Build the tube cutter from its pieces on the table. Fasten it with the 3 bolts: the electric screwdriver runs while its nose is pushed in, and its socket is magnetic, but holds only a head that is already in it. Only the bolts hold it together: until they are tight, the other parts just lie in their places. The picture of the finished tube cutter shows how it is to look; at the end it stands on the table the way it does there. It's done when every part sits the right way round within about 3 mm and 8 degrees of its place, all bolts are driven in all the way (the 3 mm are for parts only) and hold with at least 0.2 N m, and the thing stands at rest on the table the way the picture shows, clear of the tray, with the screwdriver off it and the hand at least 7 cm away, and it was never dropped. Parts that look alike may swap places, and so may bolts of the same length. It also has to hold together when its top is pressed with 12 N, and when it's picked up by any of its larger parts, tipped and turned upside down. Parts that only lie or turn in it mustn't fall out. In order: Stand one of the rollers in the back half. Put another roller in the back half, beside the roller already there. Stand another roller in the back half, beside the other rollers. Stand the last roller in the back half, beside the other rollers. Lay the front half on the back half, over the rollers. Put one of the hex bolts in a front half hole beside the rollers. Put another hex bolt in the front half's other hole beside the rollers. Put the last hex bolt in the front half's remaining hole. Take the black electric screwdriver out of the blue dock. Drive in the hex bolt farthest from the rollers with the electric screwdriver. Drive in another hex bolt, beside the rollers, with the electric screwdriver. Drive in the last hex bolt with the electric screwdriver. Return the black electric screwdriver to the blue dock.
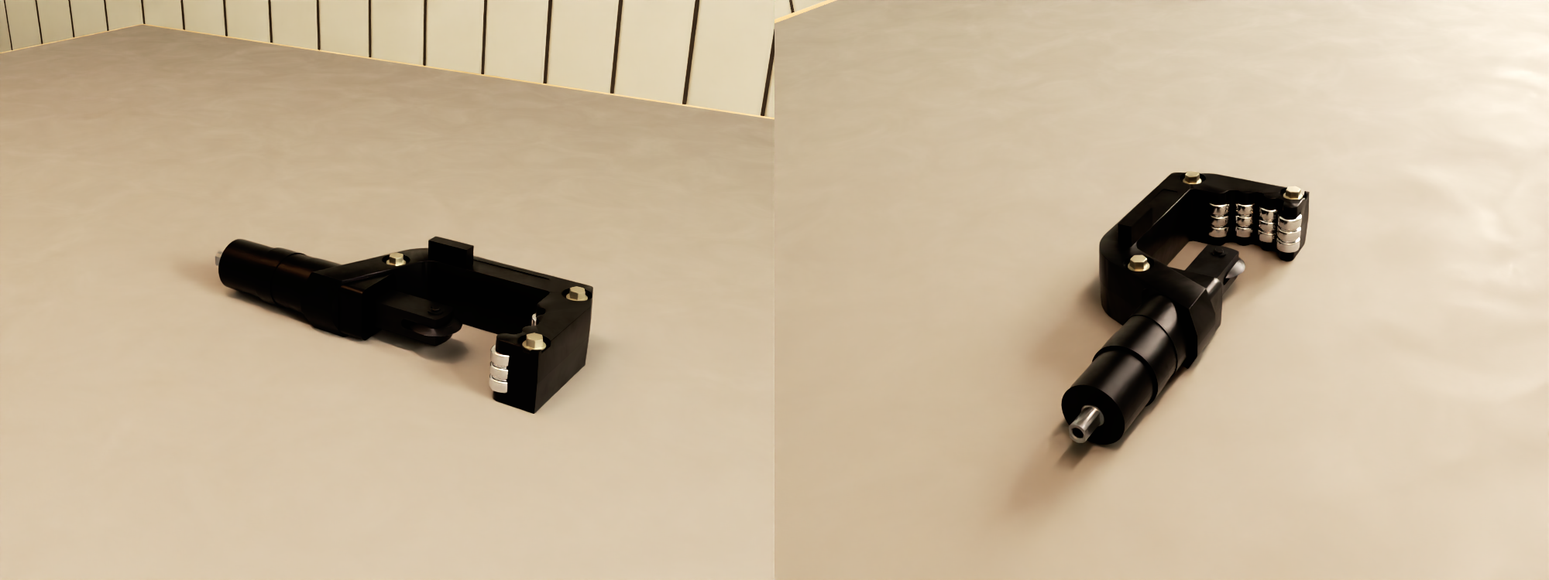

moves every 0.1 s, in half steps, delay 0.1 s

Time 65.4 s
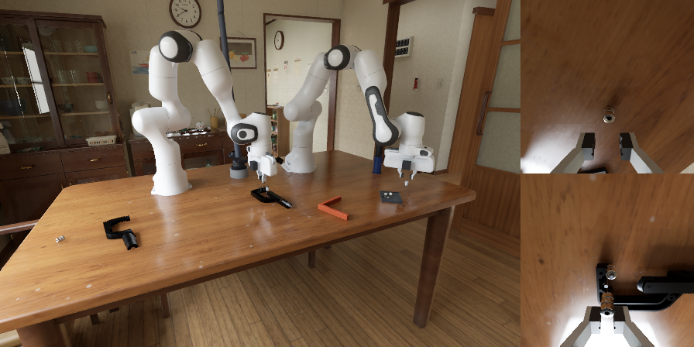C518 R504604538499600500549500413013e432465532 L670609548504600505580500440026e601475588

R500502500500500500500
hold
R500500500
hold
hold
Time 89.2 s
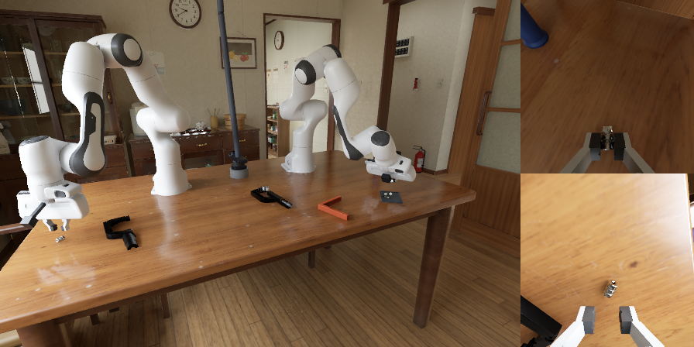C518 R341609443500600500400500502026e375471507 L651611545545578543569500427013e567483562

L392506475476524530500
L390504474477526533500
L389502476480526535500
L391502477481524533500
L389502476483524534500
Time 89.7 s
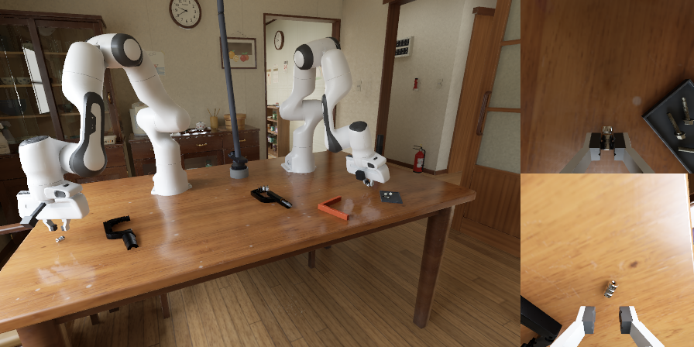C518 R341609443500600500400500502026e376471507 L622613539528594517550500413013e568471575

L388504477484524537500
L390502478484524537500
L390500478487524536500e531490527
L391500477488524537500e525496517
L390504478491524536500
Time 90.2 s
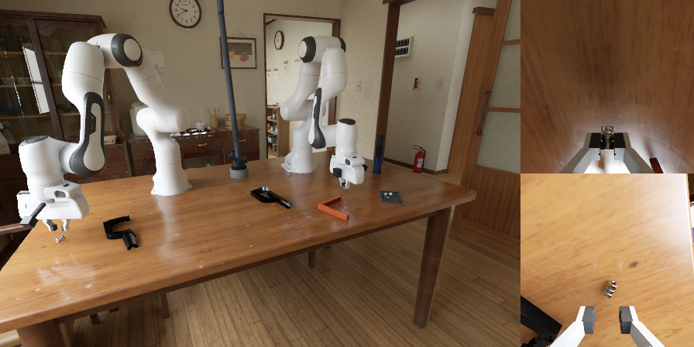C518 R341609443500600500400500502026e376471507 L593613533500600501529500404013e575466584

L390506478493524537500
L386504478495526538500
L385502476494526539500
L384500473495524540500
L389502476497524541500
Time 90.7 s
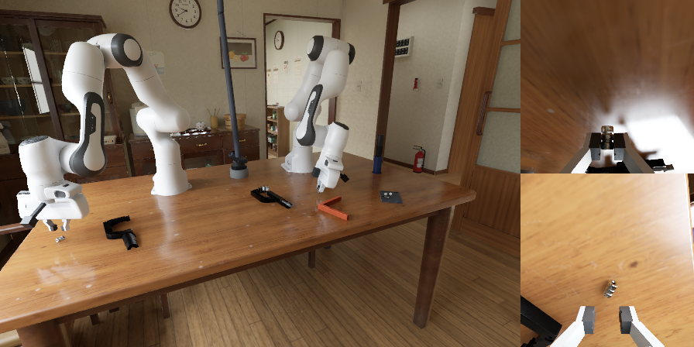C518 R341609443500600500400500502026e376471507 L563614528469595498507500400013e585468584

L397502477499522538500
L412504483502518532500
L434506485501514525500
L459508488500508518500
L480506495500504509500
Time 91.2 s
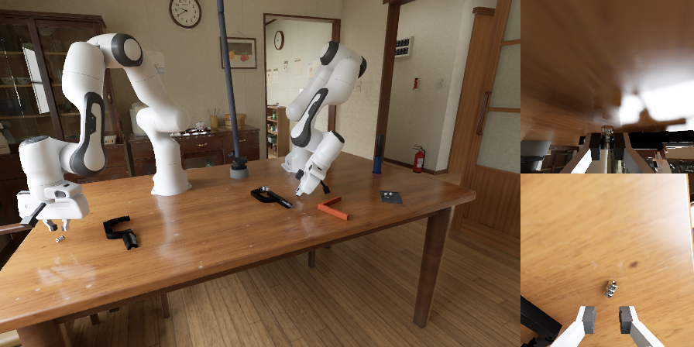C518 R341609443500600500400500502026e376471507 L541615524446584506489500401013e598479578

hold
hold
L500500500500500500514
L500500500500500500513
hold
hold
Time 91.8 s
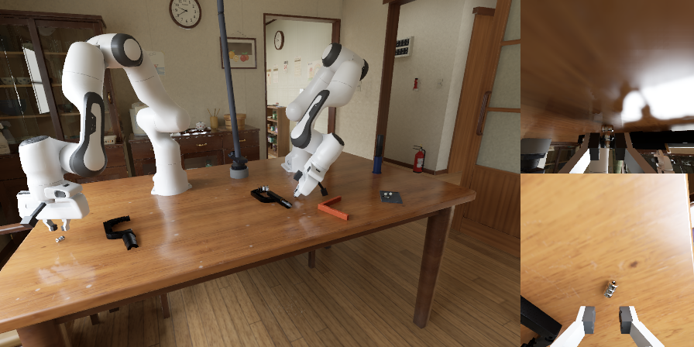C518 R341609443500600500400500502026e376471507 L540616523444582507488500401022e600481577

L500500500499500497500
L500500500499500493500
L497498501499500484500
L497498501496500471500
L495498502496500460500
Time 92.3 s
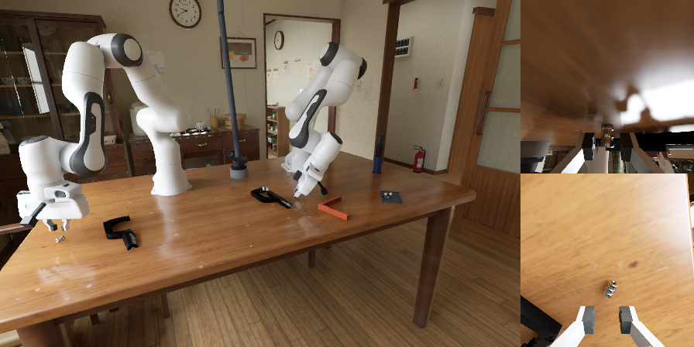C518 R341609443500600500400500502026e376471507 L540616523448585506489500401026e596479576

L496498500494500454500
L496496500495502453500
L496496500494502454500e374472510
R500500500 L494494499493500456500e394482514
L497496501494500468500
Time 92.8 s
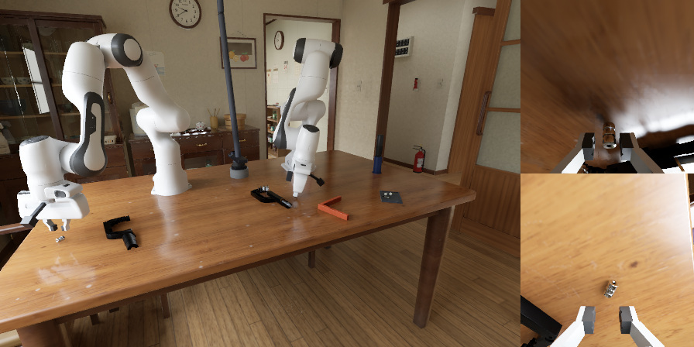C518 R341609443500600500400500502026e376471507 L539616524483599503488501401026e566470576

L498496499496500480474
L500500500498500490500
hold
hold
L500500500
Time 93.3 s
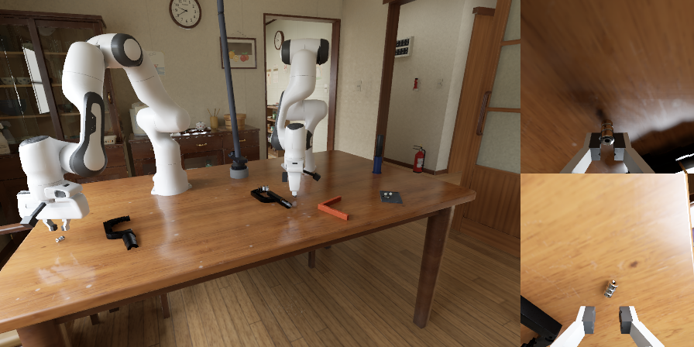C518 R341609443500600500400500502026e376471507 L538615524500600500489500401013e555469578

hold
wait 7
L500498500
L500494500
L500488500
L495478502500496500500
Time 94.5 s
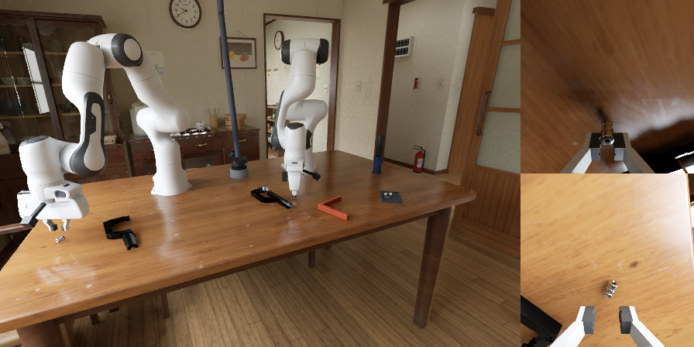C518 R341609443500600500400500502026e376471507 L538614524500600500488500401013e555468578

L486472506500488500500
L470472510500478500500
L455476513501468498500
L442480518501458498500
L434482520500452500500
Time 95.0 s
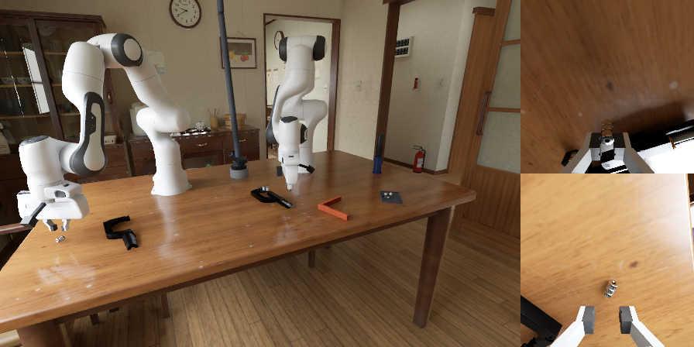C518 R341609443500600500400500502026e376471507 L531608526500600500508500400013e553464585

L430484523500450500500
L428484524502450501500
L429484525500450500500
L432484524500450500500
L436488524500456500500
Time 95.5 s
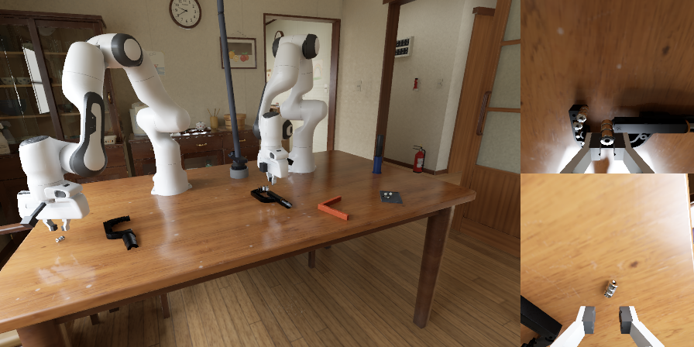C518 R341609443500600500400500502026e376471507 L513604532501600500553500415013e546462591

L446494522501462503500
L461502516499472502500
L475508510500480500500
L488510505
L496510503
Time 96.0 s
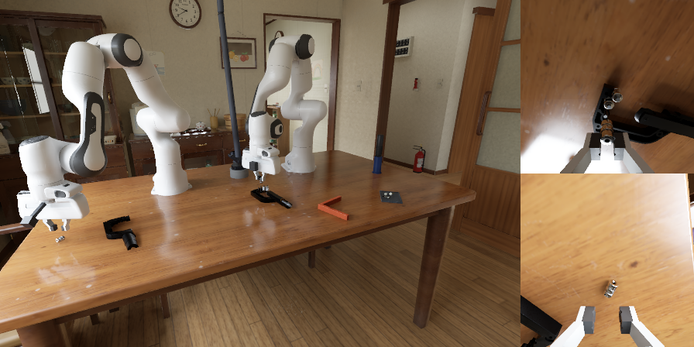C518 R341609443500600500400500502026e376471507 L502604537500600500575500433013e541462593

hold
L500502500500498500500
hold
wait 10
L500500500500500500508
L499504497497500501500
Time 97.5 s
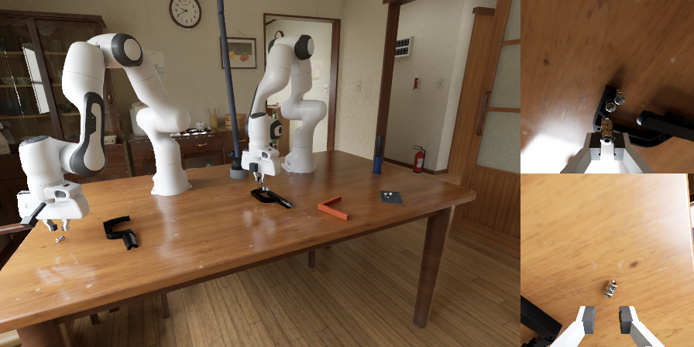C518 R341609443500600500400500502026e376471507 L502605537500600500575500434013e540463592

L497508496495500502500
L498510499
L500510500
L500506500
L500504500
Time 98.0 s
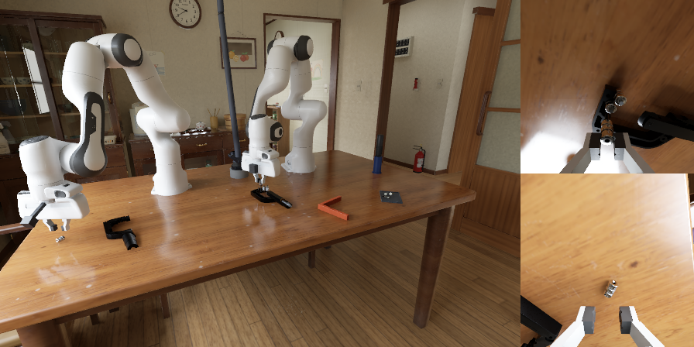C518 R341609443500600500400500502026e376471507 L501607536500600498575499434013e539464591

hold
L500502500
L500502500
hold
L500504500
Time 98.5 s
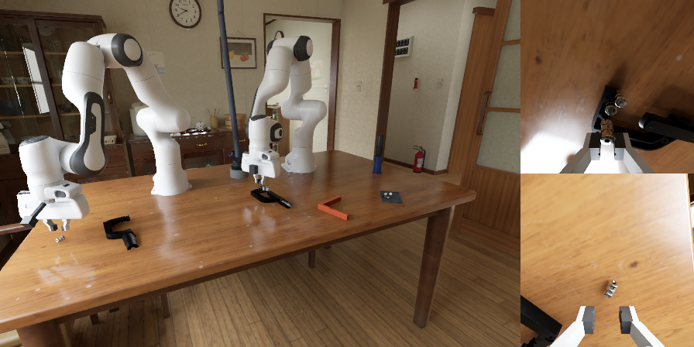C518 R341609443500600500400500502026e376471507 L501607536500600498575499434013e539465590

hold
hold
L498502499
hold
L500502500
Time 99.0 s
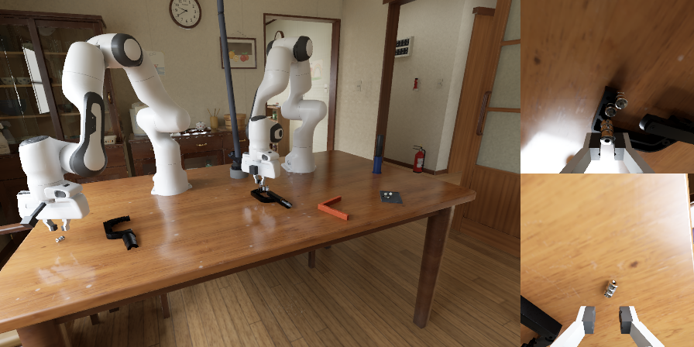C518 R341609443500600500400500502026e376471507 L501608536500600498575499434013e538465590

L502502501
L502504501
hold
L500502500
hold
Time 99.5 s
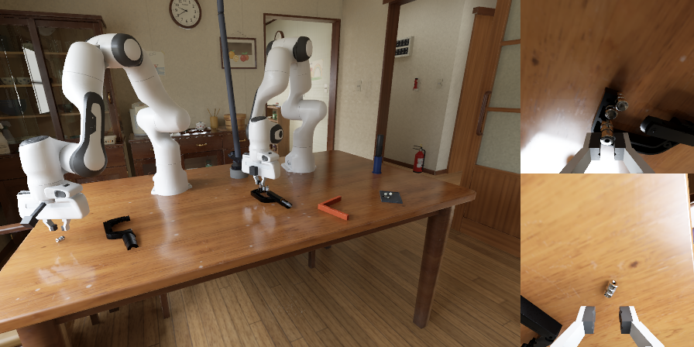C518 R341609443500600500400500502026e376471507 L501609536500600498575499434013e538465589

L498502499
hold
L500502500
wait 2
Le516500490
hold
